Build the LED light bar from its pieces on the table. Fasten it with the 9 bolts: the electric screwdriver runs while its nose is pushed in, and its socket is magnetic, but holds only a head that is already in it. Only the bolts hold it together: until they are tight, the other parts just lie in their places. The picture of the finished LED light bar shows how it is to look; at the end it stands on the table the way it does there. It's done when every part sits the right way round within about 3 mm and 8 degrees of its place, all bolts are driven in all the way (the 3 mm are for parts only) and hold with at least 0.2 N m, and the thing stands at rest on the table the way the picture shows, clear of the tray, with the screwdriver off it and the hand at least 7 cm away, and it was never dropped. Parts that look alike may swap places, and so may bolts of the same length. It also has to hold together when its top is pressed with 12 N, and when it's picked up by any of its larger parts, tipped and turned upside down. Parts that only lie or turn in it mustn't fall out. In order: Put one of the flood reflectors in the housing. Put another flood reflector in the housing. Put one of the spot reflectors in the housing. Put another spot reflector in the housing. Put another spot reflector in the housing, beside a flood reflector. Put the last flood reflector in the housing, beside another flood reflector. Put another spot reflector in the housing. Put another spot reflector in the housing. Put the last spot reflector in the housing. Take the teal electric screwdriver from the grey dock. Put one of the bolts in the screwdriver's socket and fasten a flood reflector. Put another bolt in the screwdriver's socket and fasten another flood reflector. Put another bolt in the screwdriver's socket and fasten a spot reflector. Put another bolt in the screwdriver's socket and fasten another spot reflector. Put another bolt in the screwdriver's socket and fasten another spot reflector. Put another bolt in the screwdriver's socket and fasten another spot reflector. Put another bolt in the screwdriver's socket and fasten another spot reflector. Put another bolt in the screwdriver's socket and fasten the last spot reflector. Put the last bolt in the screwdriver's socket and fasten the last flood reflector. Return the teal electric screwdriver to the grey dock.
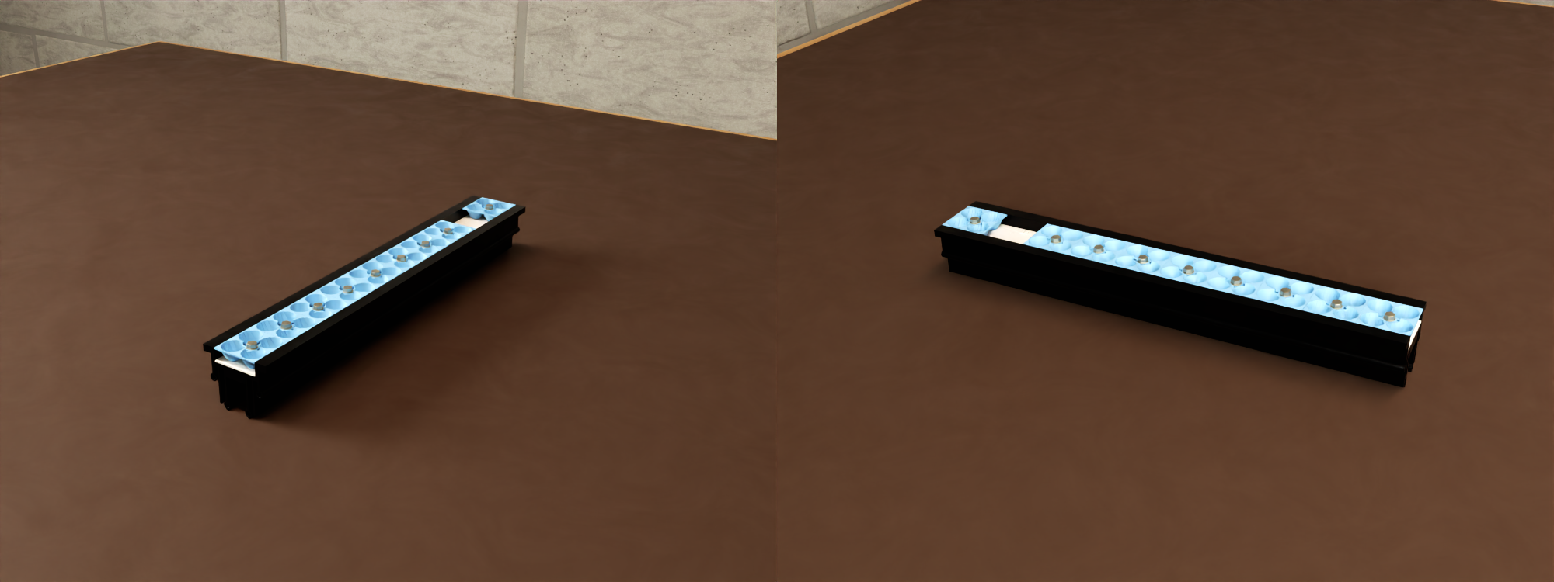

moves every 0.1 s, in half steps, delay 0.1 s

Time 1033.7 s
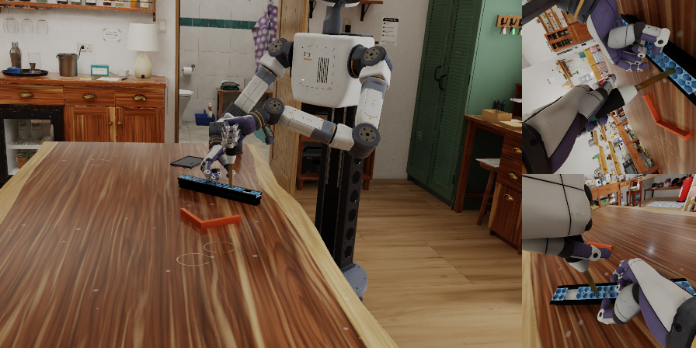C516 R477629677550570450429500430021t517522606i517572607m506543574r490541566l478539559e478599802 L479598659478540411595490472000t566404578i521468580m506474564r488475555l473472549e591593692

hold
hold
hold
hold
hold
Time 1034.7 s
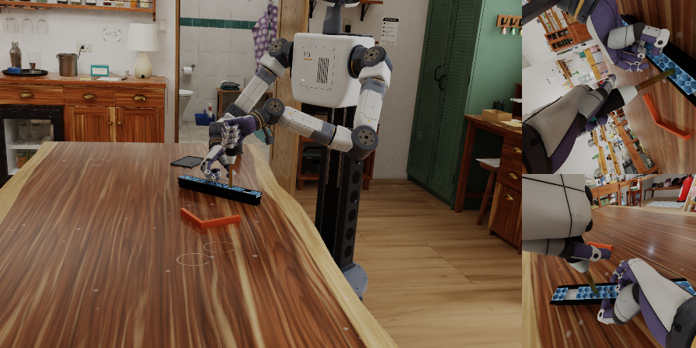C516 R477629677550570450429500429021t517522606i517572607m506543574r490541566l478539559e478599802 L479598659478540411595490472000t566404578i521468580m506474564r488475555l473472549e591595695

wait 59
R497500500
R491496504
R481492511 L498506501
R466482522 L498504501
R456474531500496500500t501506500i501495500 L501500502
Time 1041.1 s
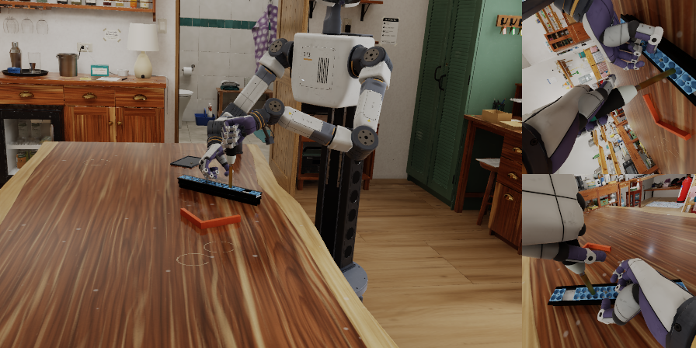C516 R473627680550570450429501430021t517522606i517572607m506543574r490541566l478539559e476598804 L479598659478540411595490472000t566404578i521468580m506474564r488475555l473472549e591595695

R453470544501486504500t500507500i500497500 L509502496503500505500
R456474556500476507500t500503499i500497499m500500499r500500499l501500499 L519504492506500513500
R466482569502460513500t500504498i501496498m500500497r500500497l501500497 L523508488510498517500
R475494579504446517500t500503498i501495498 L525508487511498519500
R480496583504436519500t500504499m500500497r500500497 L524510485511500519500
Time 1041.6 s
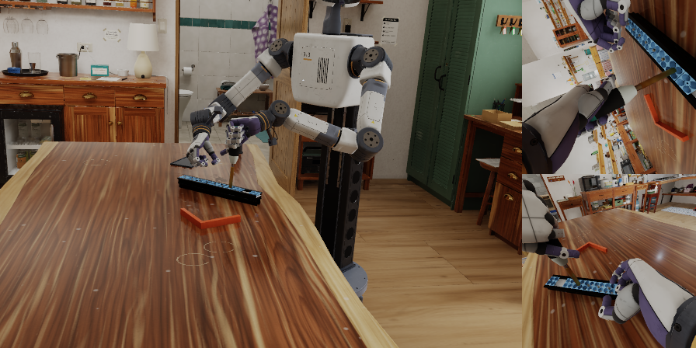C516 R464622693554575462446497416012t517528605i518567606m506543572r490541564l479539558e465591813 L483598657475543413596500472000t566404578i521468580m506474564r488475555l473472549e595597695

R483500583502432520500t500503500i500497500m500500497r500500497l500500498 L524512485511500519500
R484498580502432520500t500503500i500497500m500500497l500500498 L522512487510500517500
R484494580502432520500t501503500i500497500m500500497r500500497l500500498 L522514487510500517500
R486494584502430520500t501503500i501496500m500500497r500500497l500501498 L522514487511500519500
R490500586502430520500t501503499m500500497l500501498 L522516487511500519500
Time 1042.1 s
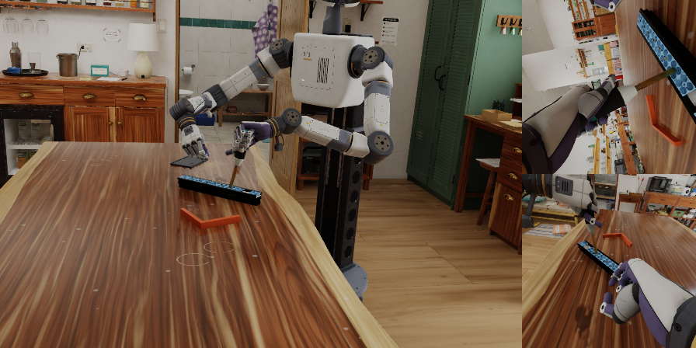C516 R459621716551586495503493400004t518533605i518562605m506543568r490540560l479540554e457582820 L488600654468546417595518473000t566404578i521468580m506474564r488475555l473472549e604599697

R489500589500430520500t500503499i500497500m500500497r500501498l500501498 L522516487510500520500
R492500589498432518500t500504499i500497500m500500497r500501498l500501498 L522514489508500519500
R487498593496432518500i500497500m500501498 L515506494505500511500
R484498595492430516500t499497502i499502502m500500510r500499509l501498507e485474528 L506498498
R484500595488430514500 L501492502
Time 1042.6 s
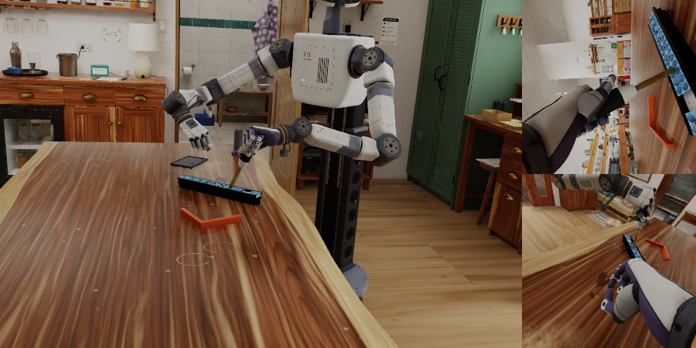C516 R456621740530594517560495420000t518538604i519557606m506544564r490541557l478541552e453577824 L493602651461547421591533475000t566404578i521468580m506474564r489475555l473472549e612602700

R486502591487432512500m500500509 L501484504
R488504590485432513500t500498501m500500502r500500502l500500502 L503472505
R488506587484432512500m500501501l500500501 L502462506501500502500
R488512587485434510500 L502460523506496505500
R489518584486438508500 L499466547510494510500
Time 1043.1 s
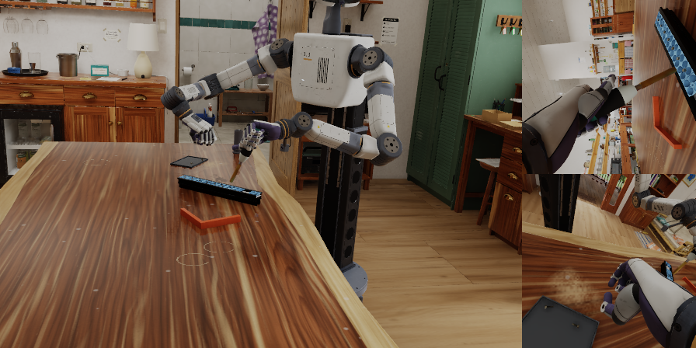C516 R451621763509599514595496470004t517533606i518561608m506543574r490540566l479539559e451572834 L493596652461547421591533475000t566404578i521468580m506474564r489475555l473472549e612601699

R490528579486444505500 L498472570512492513500
R492538572487450502500 L498476580515490514500
R492548562487454502500 L495478582516488516500
R491554553488460501500 L492478582517488517500
R493550539493472500500 L492478575516490516500e474524563
